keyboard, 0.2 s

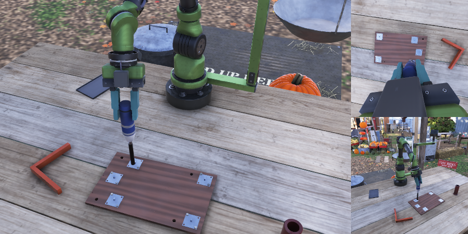R -129 527 652, -1 93 -36, -100 0 3, 34. Camera 1502, -1 64 77, 100 1 0

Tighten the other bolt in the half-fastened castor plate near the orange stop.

> d7 f4 s1 e2 x34
